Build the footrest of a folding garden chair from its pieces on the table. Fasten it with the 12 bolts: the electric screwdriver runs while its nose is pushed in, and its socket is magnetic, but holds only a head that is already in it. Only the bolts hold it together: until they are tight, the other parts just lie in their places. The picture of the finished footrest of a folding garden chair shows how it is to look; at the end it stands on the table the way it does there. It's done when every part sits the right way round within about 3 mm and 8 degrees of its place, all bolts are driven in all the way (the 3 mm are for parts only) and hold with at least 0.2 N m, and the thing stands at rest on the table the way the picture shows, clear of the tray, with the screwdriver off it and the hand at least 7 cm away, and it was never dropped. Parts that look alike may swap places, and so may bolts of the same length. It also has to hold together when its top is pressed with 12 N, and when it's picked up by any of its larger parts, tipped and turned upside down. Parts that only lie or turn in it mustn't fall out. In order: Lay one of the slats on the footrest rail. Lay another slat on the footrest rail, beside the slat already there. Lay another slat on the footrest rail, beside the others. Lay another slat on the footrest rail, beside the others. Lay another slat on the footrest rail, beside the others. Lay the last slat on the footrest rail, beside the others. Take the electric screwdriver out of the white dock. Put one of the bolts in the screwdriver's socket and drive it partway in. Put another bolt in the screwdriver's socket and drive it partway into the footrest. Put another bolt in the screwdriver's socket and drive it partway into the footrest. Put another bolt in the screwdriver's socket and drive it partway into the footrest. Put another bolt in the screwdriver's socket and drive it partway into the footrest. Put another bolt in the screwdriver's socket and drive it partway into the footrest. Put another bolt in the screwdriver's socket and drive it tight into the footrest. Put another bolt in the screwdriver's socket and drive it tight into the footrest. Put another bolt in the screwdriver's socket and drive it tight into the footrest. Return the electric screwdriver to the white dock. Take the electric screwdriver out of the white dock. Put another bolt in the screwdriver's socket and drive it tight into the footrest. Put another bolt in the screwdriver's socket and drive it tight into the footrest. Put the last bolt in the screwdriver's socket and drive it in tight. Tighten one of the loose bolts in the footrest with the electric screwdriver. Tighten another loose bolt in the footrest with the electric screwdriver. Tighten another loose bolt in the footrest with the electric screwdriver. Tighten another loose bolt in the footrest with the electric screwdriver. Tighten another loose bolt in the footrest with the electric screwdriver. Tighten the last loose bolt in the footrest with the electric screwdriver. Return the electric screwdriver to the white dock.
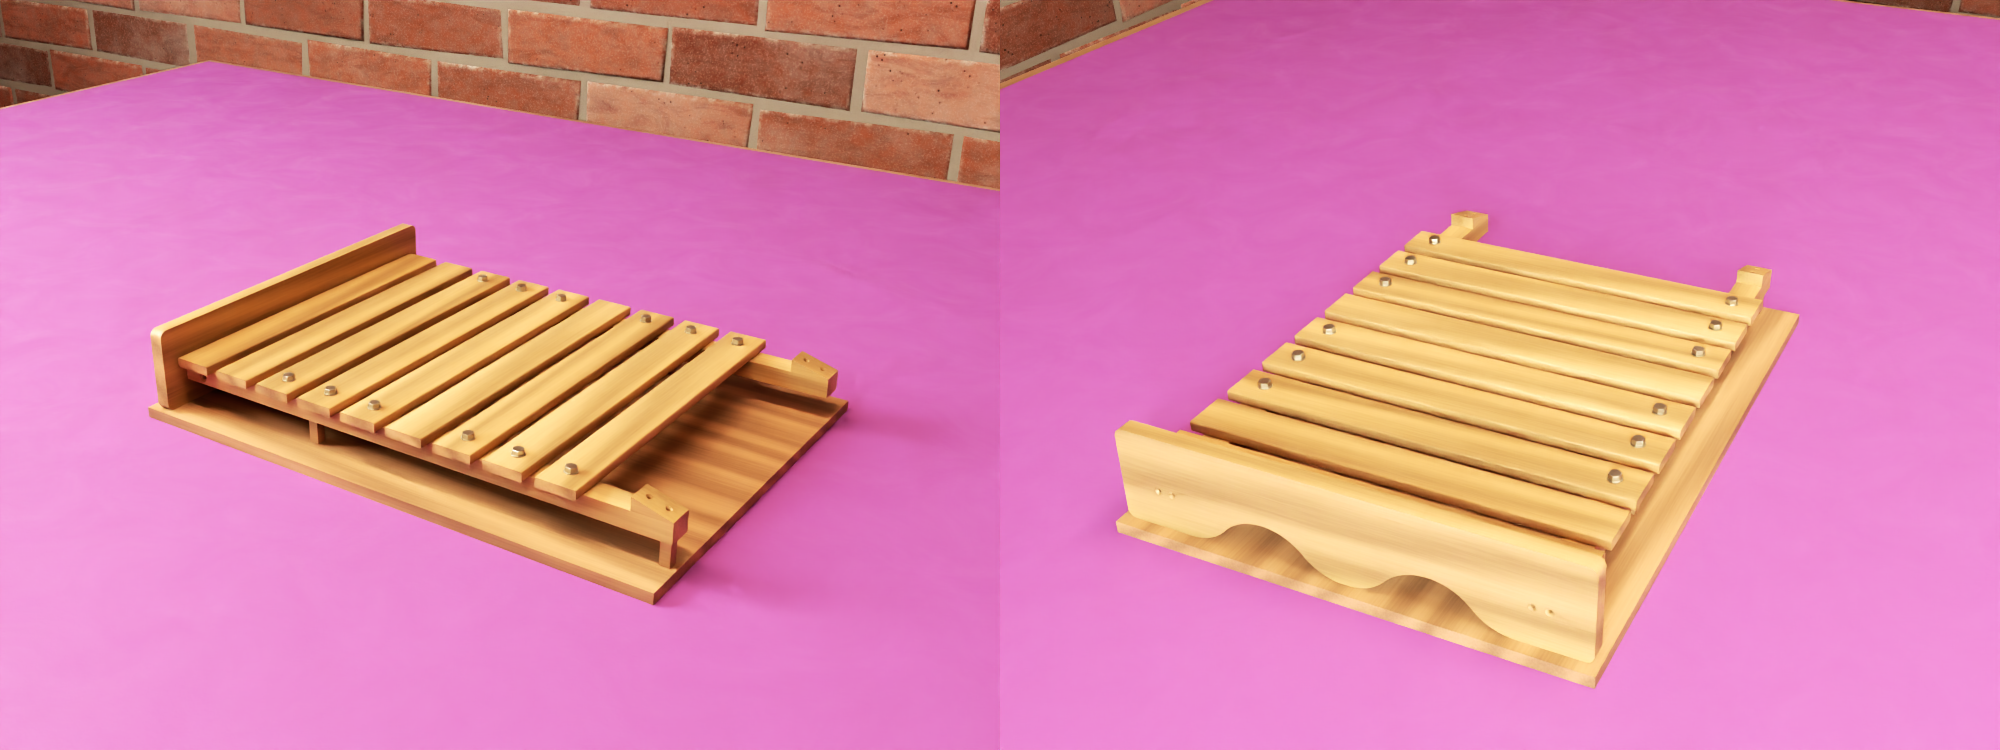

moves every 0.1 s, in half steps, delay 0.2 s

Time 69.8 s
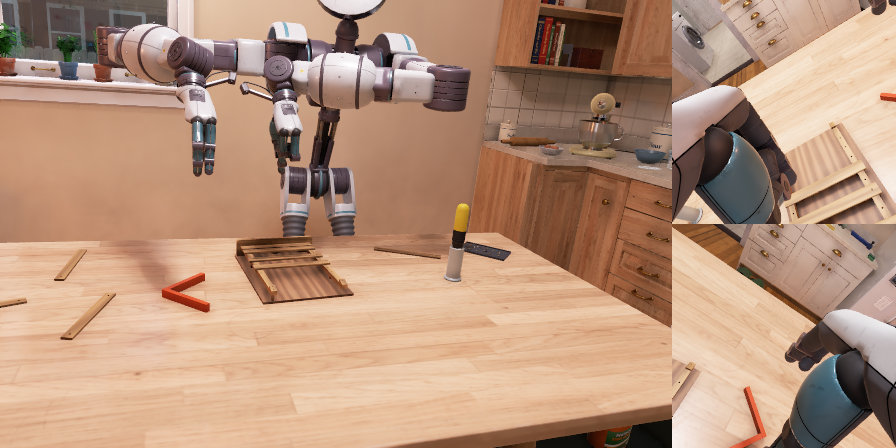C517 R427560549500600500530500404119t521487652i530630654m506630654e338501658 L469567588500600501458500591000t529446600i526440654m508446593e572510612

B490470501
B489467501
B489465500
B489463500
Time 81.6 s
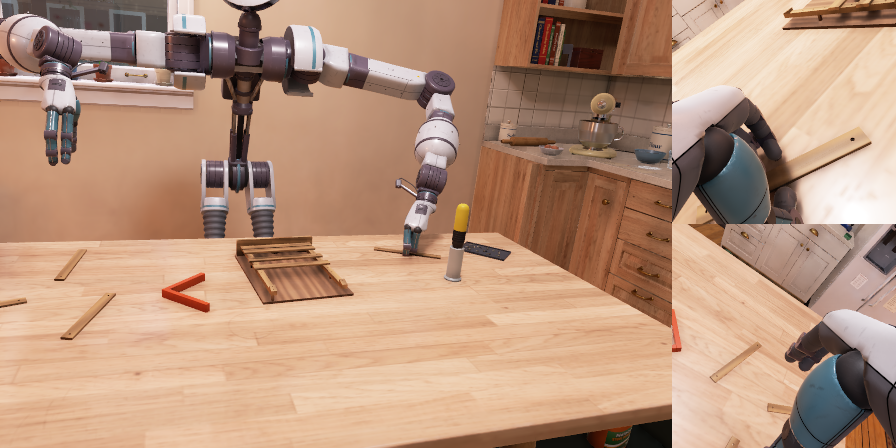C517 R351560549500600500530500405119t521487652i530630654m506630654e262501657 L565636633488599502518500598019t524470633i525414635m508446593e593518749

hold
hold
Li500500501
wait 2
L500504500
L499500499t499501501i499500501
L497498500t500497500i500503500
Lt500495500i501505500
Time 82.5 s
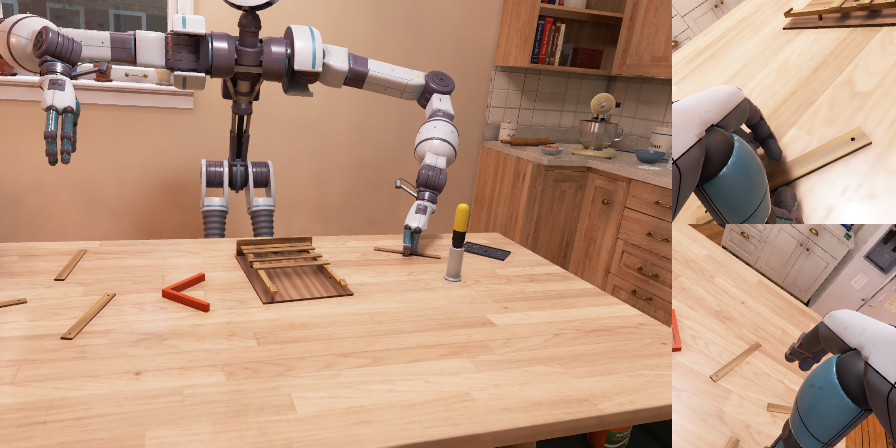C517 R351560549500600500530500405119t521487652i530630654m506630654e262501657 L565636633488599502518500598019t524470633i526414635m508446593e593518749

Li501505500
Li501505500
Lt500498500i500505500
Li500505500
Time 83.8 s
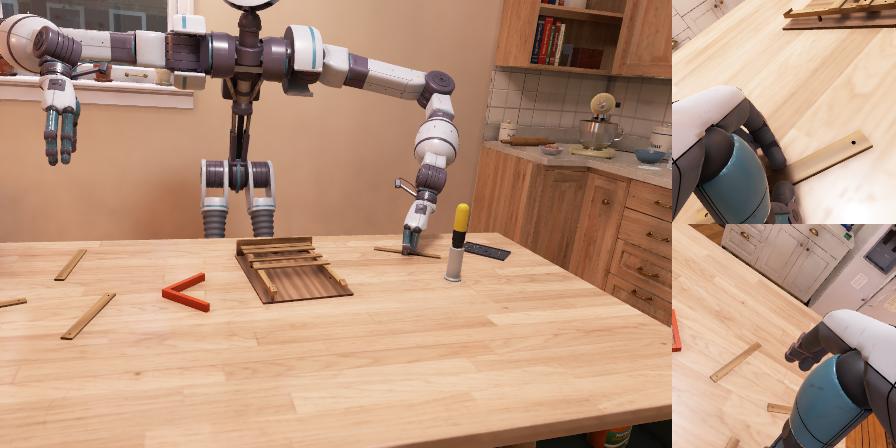C517 R351560549500600500530500405119t521487652i530630654m506630654e262501657 L565636633488599502518500598006t524463633i527427635m508446591e593518749

Lm500500496
Lt500494498m500500496
Lm500500496
L499494499m500500496
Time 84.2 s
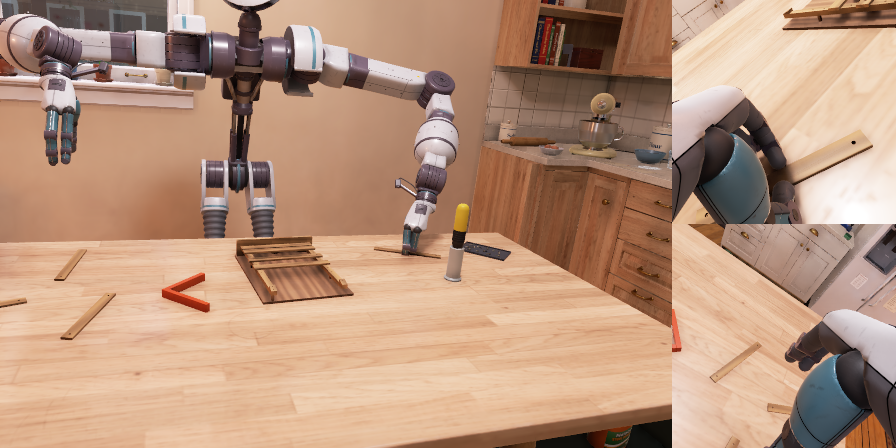C517 R351560549500600500530500405119t521487652i530630654m506630654e262501657 L565636633488599502518500598006t524463633i527427636m508446586e593518749

L493484498m500500496
L475466487505500503500
L453452475514500509500t501494498m500499498
L432448459521500511500m500498498
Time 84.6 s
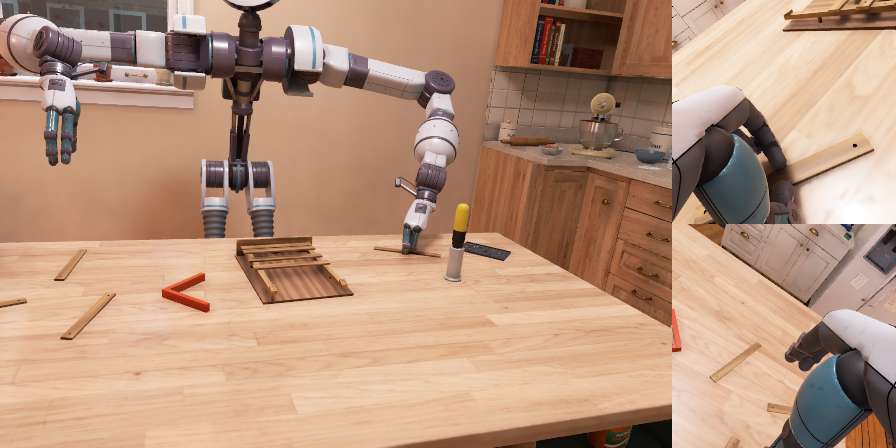C517 R352560549500600500530500405119t521487652i530630654m506630654e262501657 L564634633488599502518500598006t524463633i527426636m509446581e593517749

L422452452525500510500i501506497
L414458448527498506500
L411462448523494501500
L405468451517492498500e499532423
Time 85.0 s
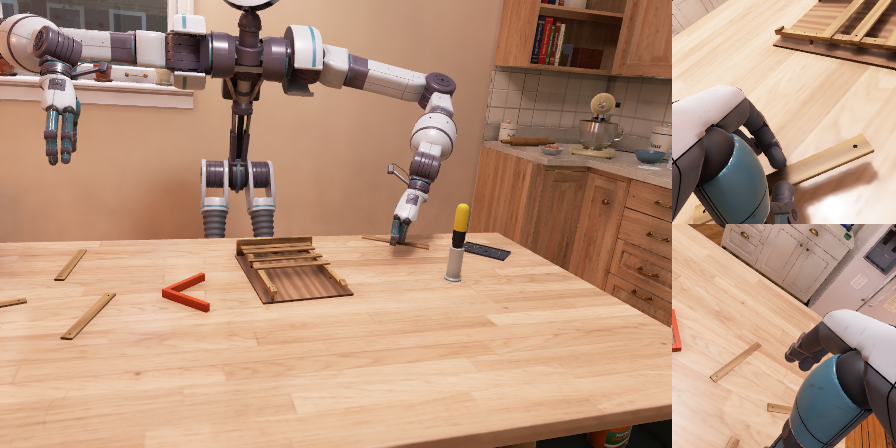C517 R351560549500600500530500405119t521487652i530630654m506630654e262501657 L550624626482597516518487598007t524463634i527426636m508444579e593522740

L402470450513492497500
L400476450510490494500
L400480447508488491500
L398482449505486490500
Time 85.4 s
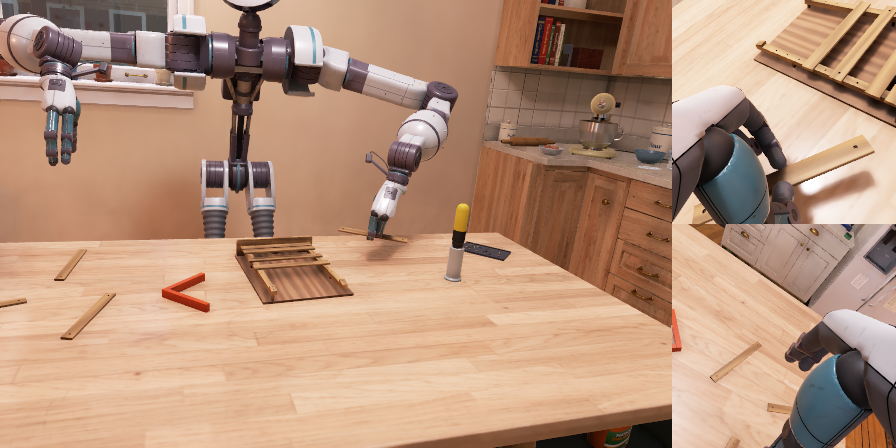C517 R351560549500600500530500405119t521487652i530630654m506630654e262501657 L531617617482595527512475596007t524463634i527427636m508444579e592529724

L397482450502484490500e476540406
L395486454498484489500
L399490456494482487500
L401494457489478488500
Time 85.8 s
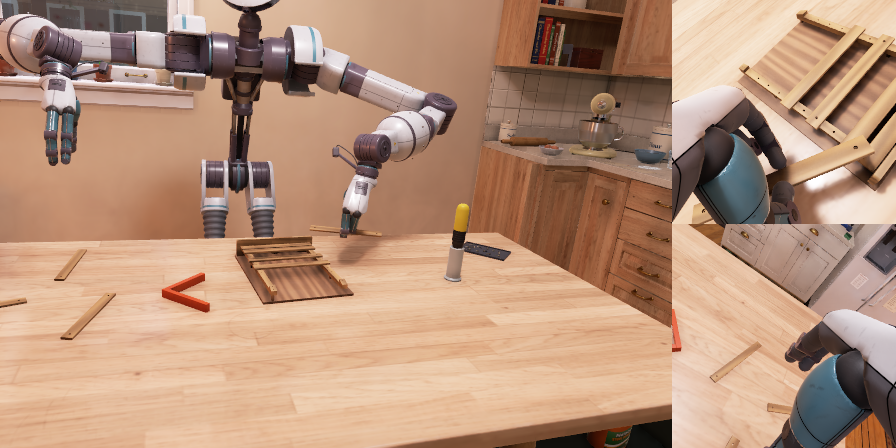C517 R352560549500600500530500405119t521487652i530630654m506630654e262501657 L510614607485595528500472596007t524463634i527427636m508444579e587538705

L401494457485474489500e455552417
L406500460479472492500
L417506467478472493500
L429514475475472496500
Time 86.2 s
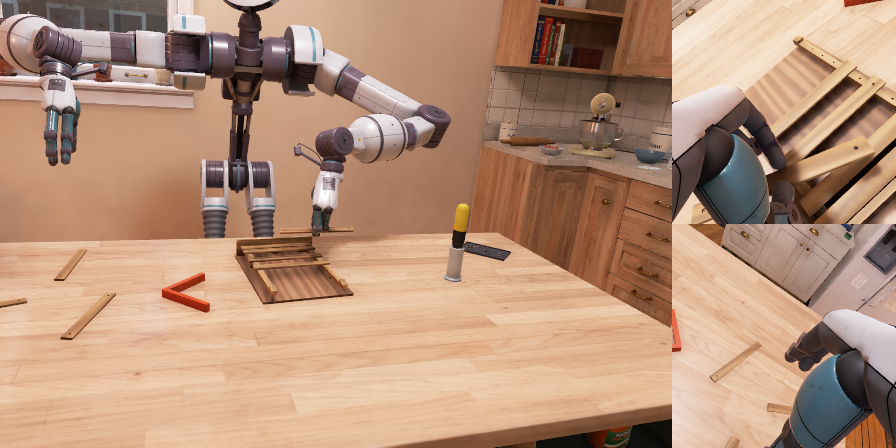C517 R351560549500600500530500405119t521487652i530630654m506630654e262501657 L490612598488598518483480596007t524463634i527427636m508444579e578548689

L438516478473474497500e454558469
L451524484477480499500
L467526487
L483524493
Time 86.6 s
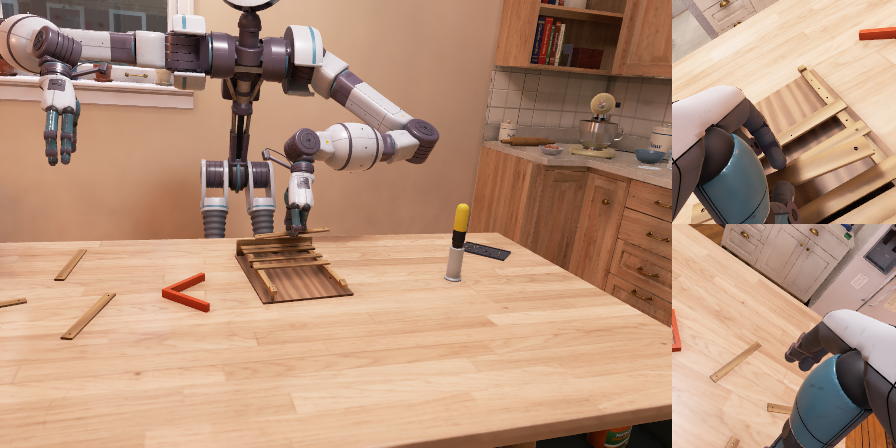C517 R351560549500600500530500405119t521487652i530630654m506630654e262501657 L476615592488599499464497593007t524463634i527427636m508444579e568560682

L495512497499500499500
L500504500
hold
hold
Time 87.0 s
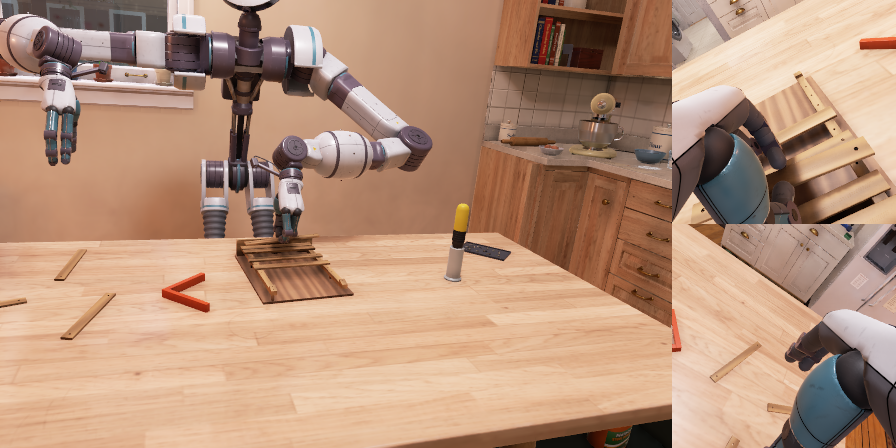C517 R351560549500600500530500405119t521487652i530630654m506630654e262501657 L473618590489599496462500592007t524463634i527427636m508444579e566562681

Lt502494498
hold
hold
hold
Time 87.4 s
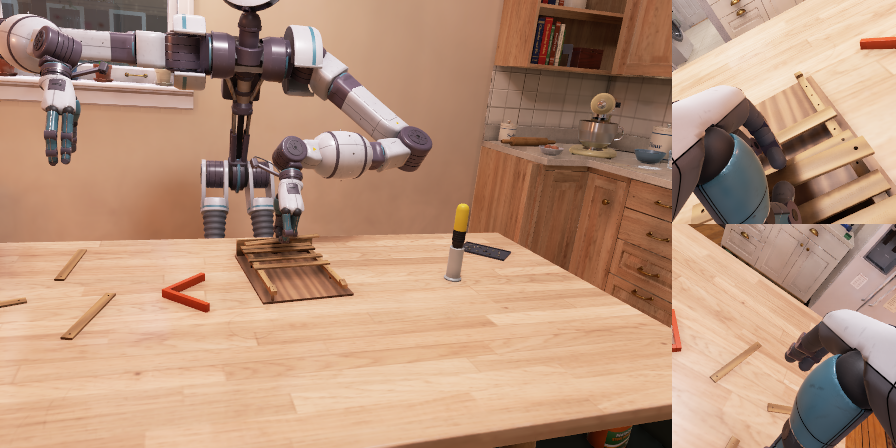C517 R351560549500600500530500405119t521487652i530630654m506630654e262501657 L473618590489599495462500592007t525463634i527427636m508444579e566562681

hold
Lt500494497
hold
hold
hold
